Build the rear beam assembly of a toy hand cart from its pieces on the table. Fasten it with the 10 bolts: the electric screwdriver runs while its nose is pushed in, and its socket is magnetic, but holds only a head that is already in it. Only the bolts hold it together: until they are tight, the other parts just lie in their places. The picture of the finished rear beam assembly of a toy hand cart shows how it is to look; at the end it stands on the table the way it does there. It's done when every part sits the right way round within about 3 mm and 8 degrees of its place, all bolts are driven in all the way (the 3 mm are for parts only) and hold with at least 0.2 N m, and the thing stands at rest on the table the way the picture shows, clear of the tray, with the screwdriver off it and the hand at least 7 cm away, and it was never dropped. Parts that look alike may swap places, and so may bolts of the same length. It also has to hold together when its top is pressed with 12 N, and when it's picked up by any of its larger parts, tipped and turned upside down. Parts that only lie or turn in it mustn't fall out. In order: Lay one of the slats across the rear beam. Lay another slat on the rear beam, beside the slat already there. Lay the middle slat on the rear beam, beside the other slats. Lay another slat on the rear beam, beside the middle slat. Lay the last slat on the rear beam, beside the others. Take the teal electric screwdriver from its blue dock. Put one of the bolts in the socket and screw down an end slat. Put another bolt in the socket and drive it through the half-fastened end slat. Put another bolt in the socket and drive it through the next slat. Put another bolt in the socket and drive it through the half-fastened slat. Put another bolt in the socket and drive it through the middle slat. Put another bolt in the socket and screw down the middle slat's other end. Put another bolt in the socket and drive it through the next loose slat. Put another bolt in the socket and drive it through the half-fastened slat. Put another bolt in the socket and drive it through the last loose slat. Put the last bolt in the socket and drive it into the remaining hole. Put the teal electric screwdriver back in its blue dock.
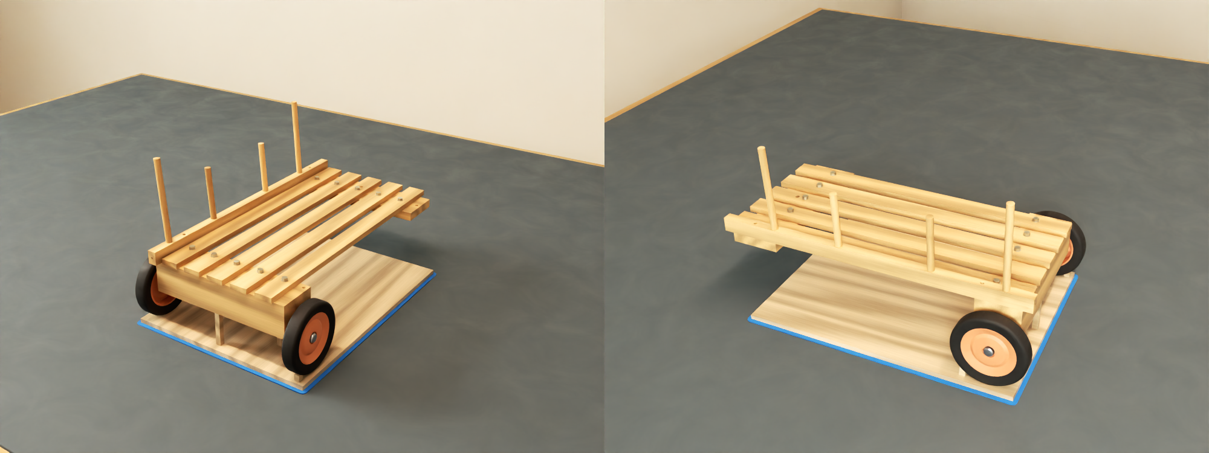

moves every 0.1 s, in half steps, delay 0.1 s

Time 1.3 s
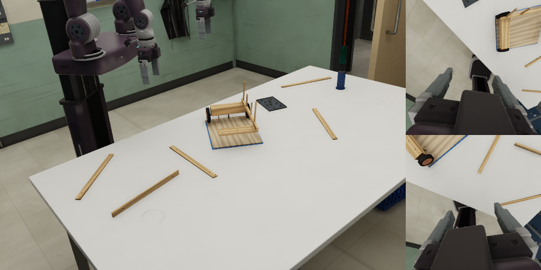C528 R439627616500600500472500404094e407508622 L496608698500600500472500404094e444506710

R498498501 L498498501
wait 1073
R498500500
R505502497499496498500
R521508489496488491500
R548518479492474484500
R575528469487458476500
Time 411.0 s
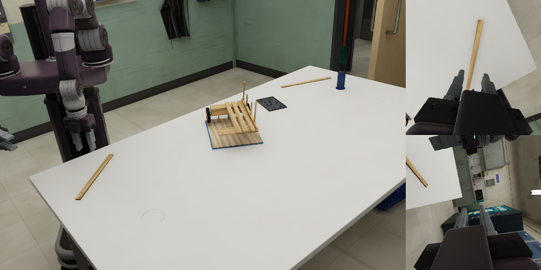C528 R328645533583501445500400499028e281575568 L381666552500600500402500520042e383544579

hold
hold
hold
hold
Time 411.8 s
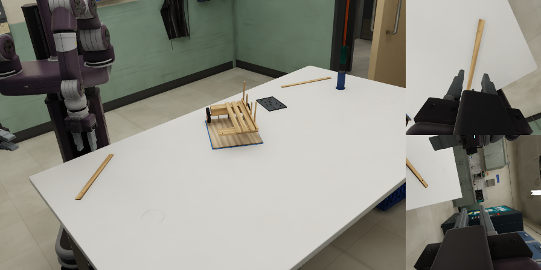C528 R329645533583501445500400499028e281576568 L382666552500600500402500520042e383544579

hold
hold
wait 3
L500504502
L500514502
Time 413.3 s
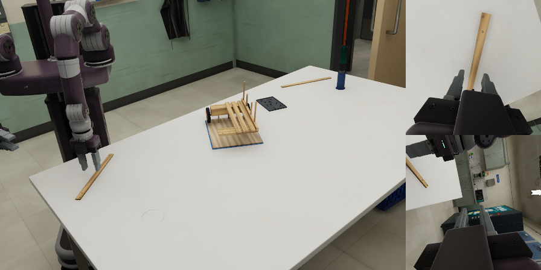C528 R329645533583501445500400499028e281576568 L382688551500600500402500519042e382562570

L501518502
L501512502
L500506502
hold
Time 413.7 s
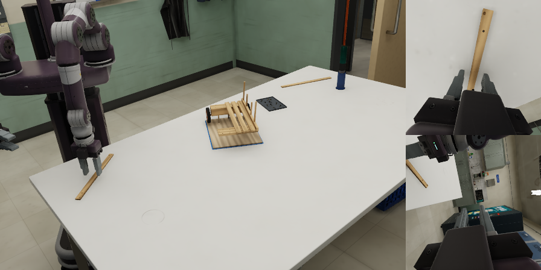C528 R329645533583501445500400499028e281576568 L382692551500600499402500519042e382567569

hold
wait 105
L500500502
L501504502
L501508502
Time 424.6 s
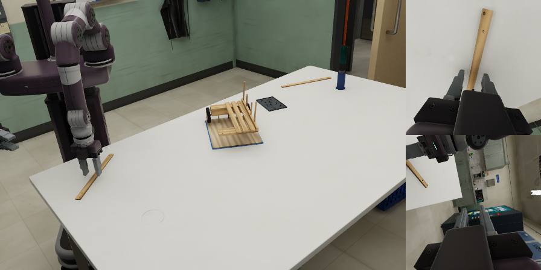C528 R329645533583501445500400499028e281576568 L382692551500600499402500519042e382567569

L501508502
L499508504
L499510504
L501510502
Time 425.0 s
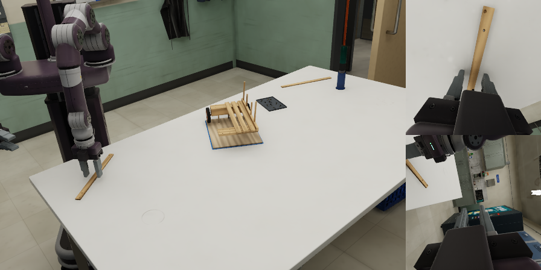C528 R329645533583501445500400499028e281576568 L382694551500600499402500519042e382569569

L502508500
L500508502
L500506502
L500504502
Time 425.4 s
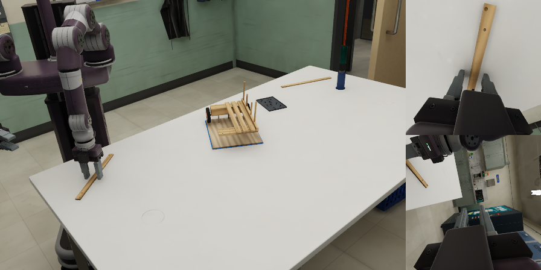C528 R329645533583501445500400499028e281576568 L382697551500600499402500519042e382571568

L500502500
L500502500
L501504502
L501504502
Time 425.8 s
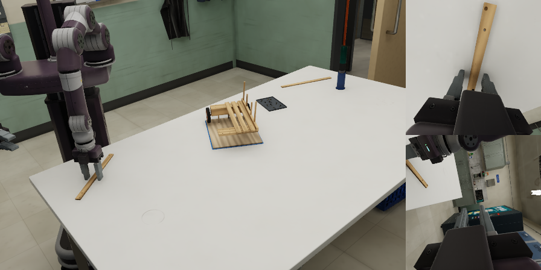C528 R329645533583501445500400499028e281576568 L382697551500600499402500519042e382572568

L500498502
hold
hold
hold
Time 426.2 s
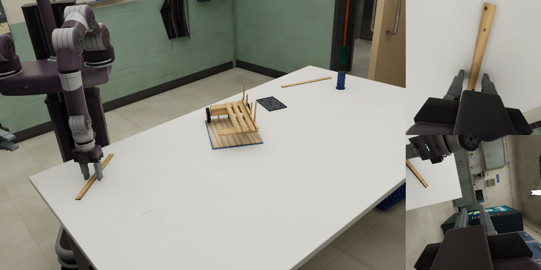C528 R329645533583501445500400499028e281576568 L382697551500600499402500519042e382572568

L501498502
hold
L501498502500500500496
hold
L500498502500500500496
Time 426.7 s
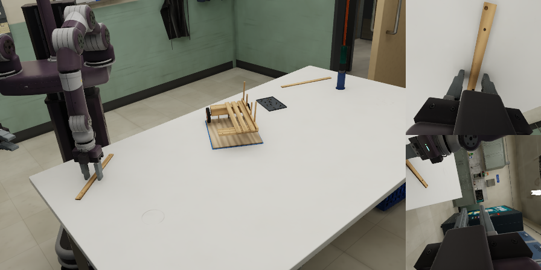C528 R329645533583501445500400499028e281576568 L382697551500600499402500519040e382572568

L500498502500500500496
L500498502500500500496
L501498502500500500496
L501498502500500500496
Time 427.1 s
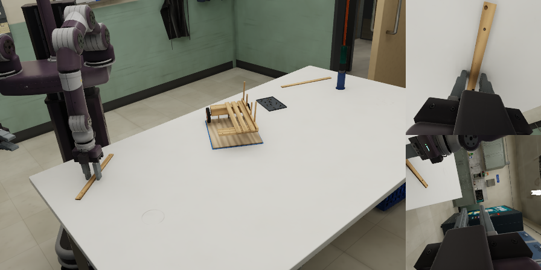C528 R329645533583501445500400499028e281576568 L382697551500600499402500519032e382572568

L502498500500500500496
L500498500500500500496
L500500502500500500496
L500500502500500500496
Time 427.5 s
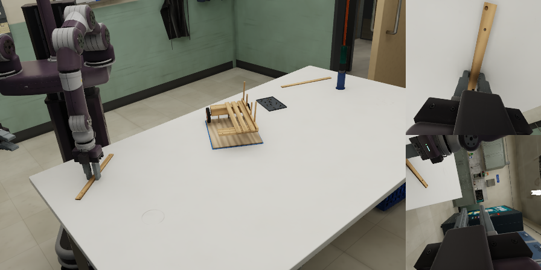C528 R329645533583501445500400499028e281576568 L382697551500600500402500519024e382572568

L501498502498500500496
L501498502498500500496
hold
L500498502500500500496
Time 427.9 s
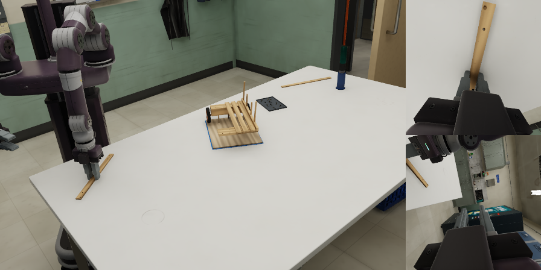C528 R329645533583501445500400499028e281576568 L382697551500600499402500519019e382572568

hold
L500496500
L500492500
L500484500
L501478502
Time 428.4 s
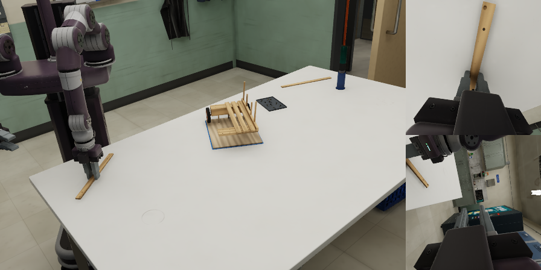C528 R329645533583501445500400499028e281576568 L382696551500600499402500519018e382571568

L501478502
L501486502
hold
hold
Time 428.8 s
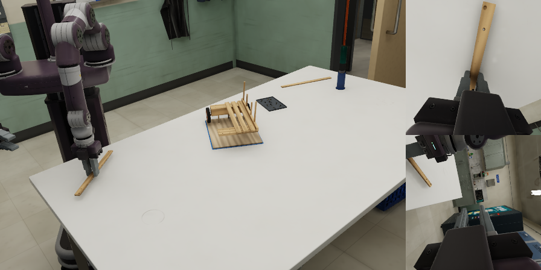C528 R329645533583501445500400499028e281576568 L382693551500600499402500519018e382568569

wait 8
L500496500
L498488500
L497476497
L493458494
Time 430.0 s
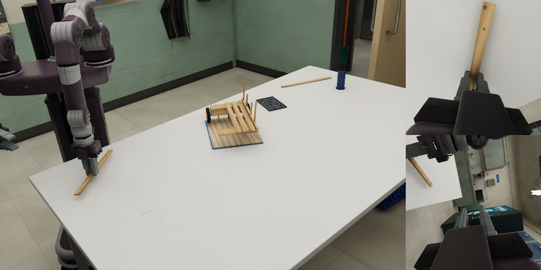C528 R329645533583501445500400499028e281576568 L382691551500600499402500519018e382567569

L492442492
L489424487
L486412482501498502500
L485404478
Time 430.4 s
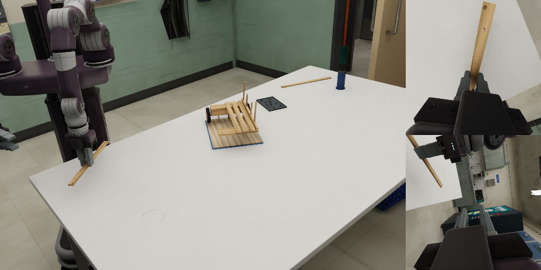C528 R329645533583501445500400499028e281576568 L380678548500600499402501519018e381557572

L485402478
L486400480
L487400478
L488412483502498500500
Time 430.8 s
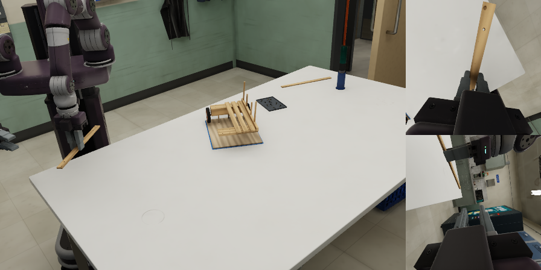C528 R329645533583501445500400499028e281576568 L376658544499600499402500518018e380542579

L489428485
L492448490
L496466493
L497482497
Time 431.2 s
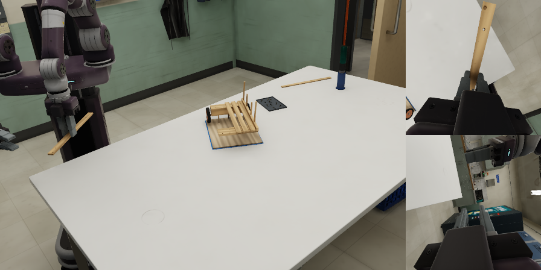C528 R329645533583501445500400499028e281576568 L374644541499600500402499517018e379533585

hold
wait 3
L501498502
B500501502
B499510511
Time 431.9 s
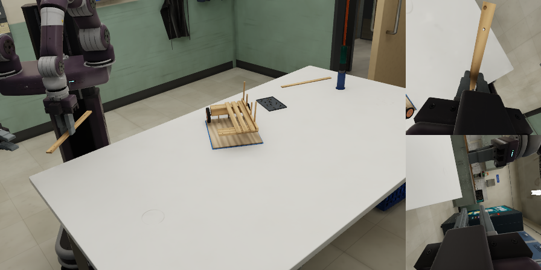C528 R329645533583501445500400499028e281576568 L374643540499600500402499517018e379532585

B497524526
B494539541
B492550553
B491555558
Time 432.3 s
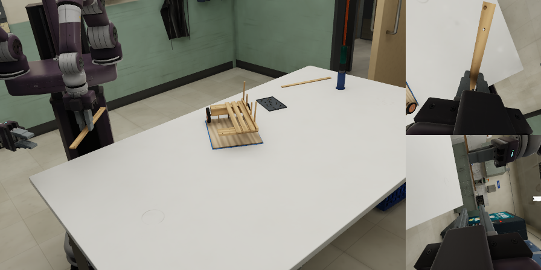C528 R350645536588501452500400499028e295575567 L394643547500600500400500509018e392532591

B491553557
B492545550
B495534537
B498518520
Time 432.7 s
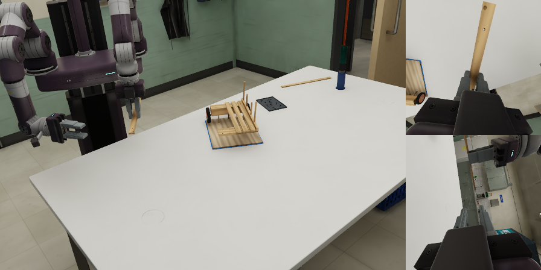C528 R389644547594501466501400500028e329576569 L430643565499600499400498493018e421532608

B501510511
B505517518
B509532533
B513545546
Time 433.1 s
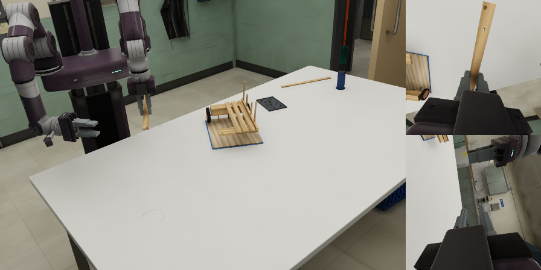C528 R399645549596500471500400499028e341576569 L439642569500600500401500488018e431533613

B515553555
B515555556
B513550552
B511540542
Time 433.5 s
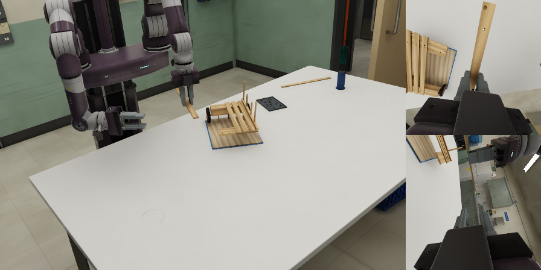C528 R442645559599501487501400500028e377575569 L479643586499600499404498472018e459533627

B507526528
B503511512
hold
hold
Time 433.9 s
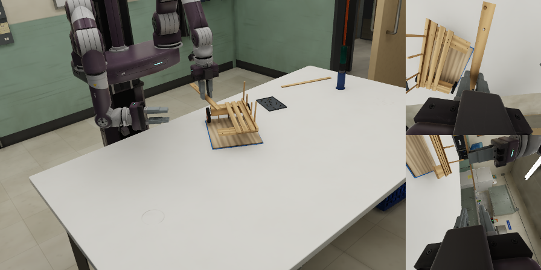C528 R457644566600501494501400500028e396576572 L492643595499600499406499466018e473532636

hold
hold
hold
hold
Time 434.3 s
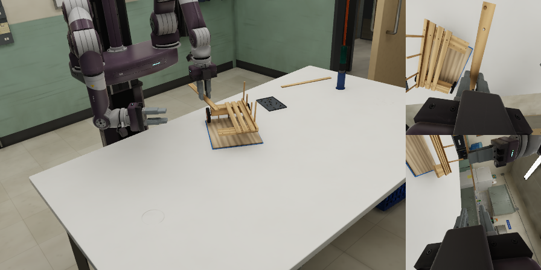C528 R456645565600501494501400500028e396576572 L491643594499600499406499466018e473532636

hold
hold
hold
hold
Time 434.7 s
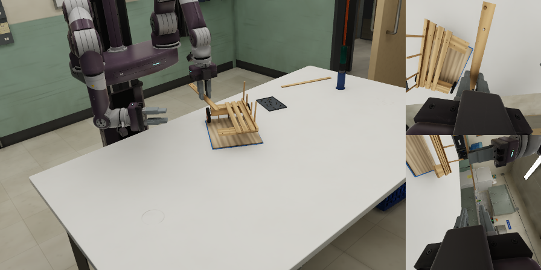C528 R456645565600501493501400499028e396576572 L491643594499600499406499466018e473532636

hold
hold
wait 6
R504498509500498500500 L499498504
R509498521500494500500 L499498506
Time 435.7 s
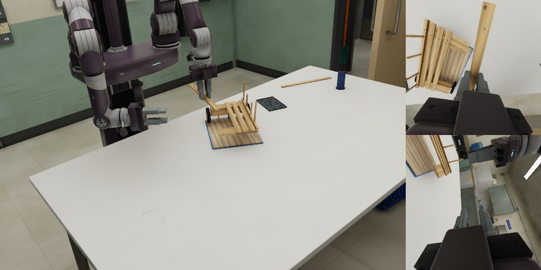C528 R456645565600501493501400500028e396576572 L491643594499600499406499466018e473532636

R519498540500488500500 L501498506
R529498560500482500500 L501498506500498500500
R535494576498476500500 L501500506
R539492585498472500500
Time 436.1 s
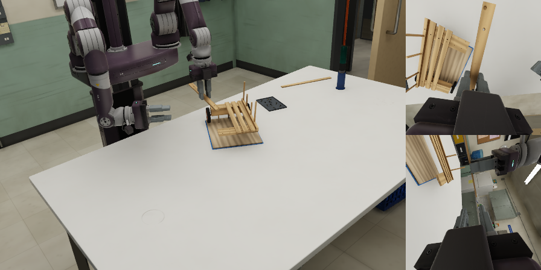C528 R460645573600501501501400499028e400576574 L491643595499600499406499465018e473532636

R542492590500472500500
R544494593500470500500
R540494590500472498500
R534492580500476498500
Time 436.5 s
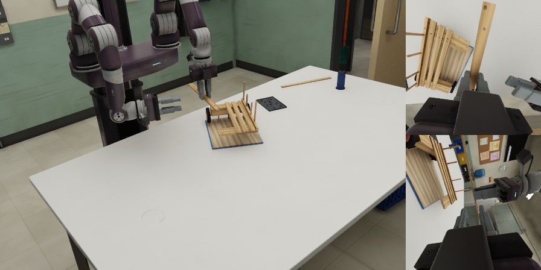C528 R469643591598501521501400500028e410574580 L491643596499600499406499465018e473532636

R525492559500482500500
R514494536498488500500
R506496518
R502498507500496500500
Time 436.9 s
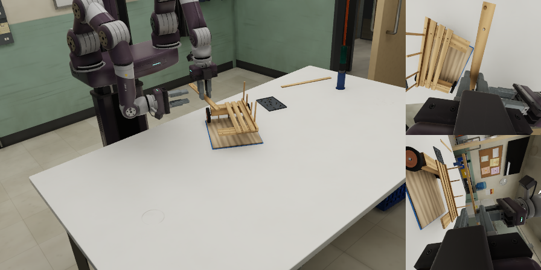C528 R475642604594500534500400500028e417574586 L491643596499600499406499465018e473532636

R500498502
R498498500500500500500
hold
hold
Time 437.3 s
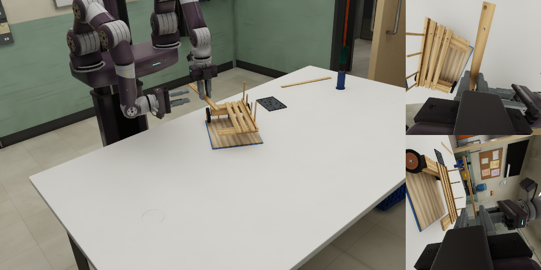C528 R475642604594500535500400500028e417574586 L491643595499600499406499465018e473532636

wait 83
R501498502
R505500505
R511500507
R520500509
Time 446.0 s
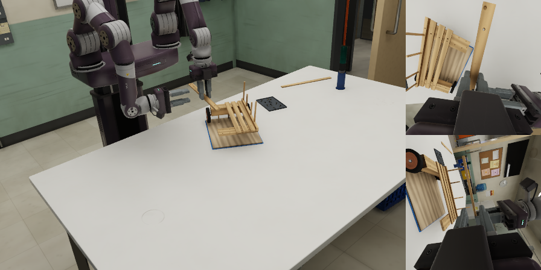C528 R476642605594500535500400500028e418574586 L491643596499600499406499465018e473532636

R530500513
R534500514
R534500514
R530498513
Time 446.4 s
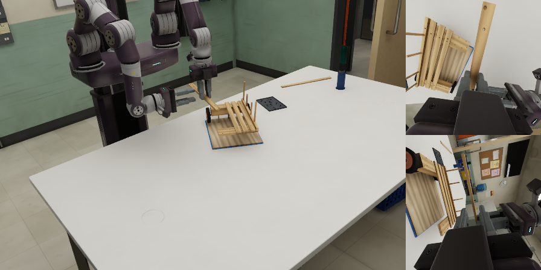C528 R481643607594500535500400500028e422574590 L491643596499600499406499465018e473532636

R522498511
R515498508
R509498506
R505498503
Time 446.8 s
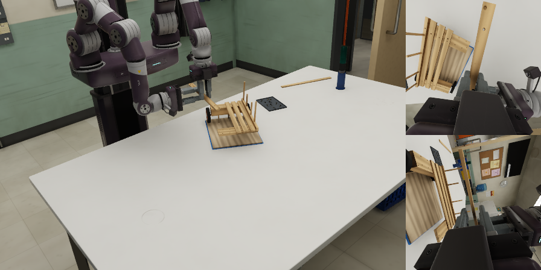C528 R487643609594500535500400500028e425574593 L491643596499600499406499465018e473532636

R502498500
hold
hold
R498498501500500500494
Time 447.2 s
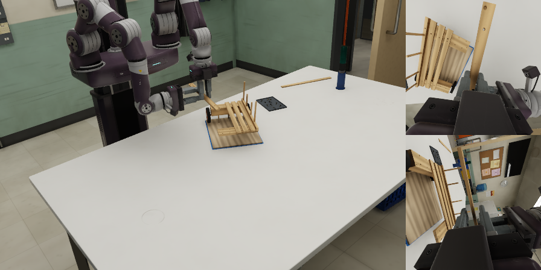C528 R488643609594500535500400500028e425574593 L491643596499600499406499465018e473532636

hold
R500498502500500500494
hold
R498500501500500500494
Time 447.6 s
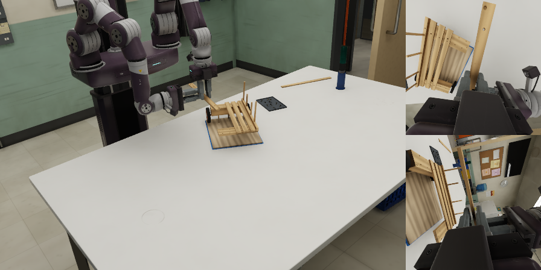C528 R488642609594500535500400500016e425574593 L491643596499600499406499465018e473532636

R498500501
R498498501500500500497
hold
R500498502500500500497
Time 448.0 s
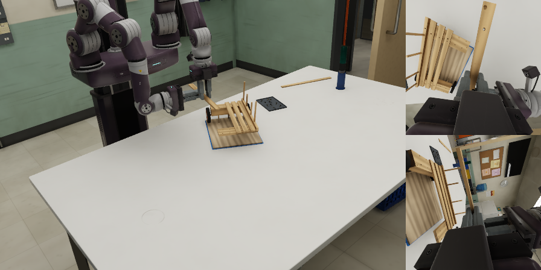C528 R488643609594501535501400500005e425574593 L491643596499600500406499465018e473532636

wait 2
R498498501500500500504
hold
L498498501499500498500
hold
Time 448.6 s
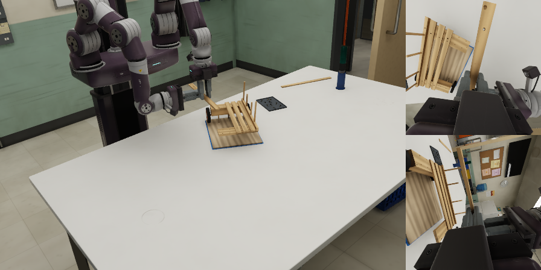C528 R488643609594501535501400500005e425574593 L491643596499600500406499465018e473532636

hold
hold
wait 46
L500498502500500500522
hold
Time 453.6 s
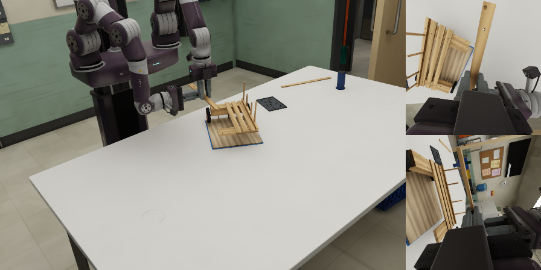C528 R488643609594501535501400500005e425574593 L491643596500600499406500465018e473532636

hold
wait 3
L498496500
L498488500
L501478502
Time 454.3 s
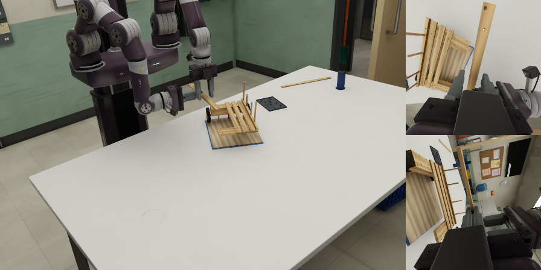C528 R488643609594501535501400500005e425574593 L491642596500600499406500465040e473532636

R494498499 L511468507
R486498497 L524464510
R473500492 L539464518
R464500485502500500500 L546468521
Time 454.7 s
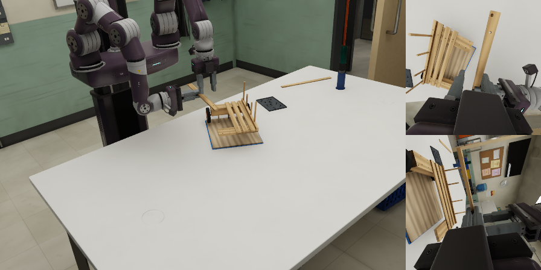C528 R486642608594501535501400500005e425574592 L495636597500600499406500465040e473529640

R455498483506500501500 L548472522
R454498485514500503500 L543478517
R463498489529500509500 L530486513
R475500494548498515500 L519492509
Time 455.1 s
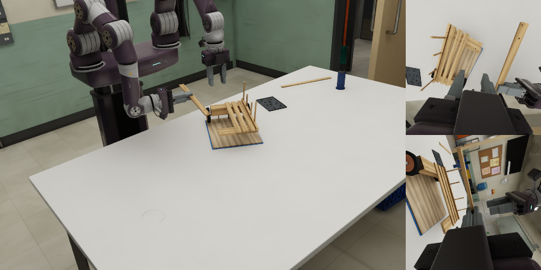C528 R477643605594500535503400493005e419574587 L505631601500600499406499465040e477527644

R486498497564498524500 L509496504
R494498499576500528500
R498498501581500530500
R500498502583500530500
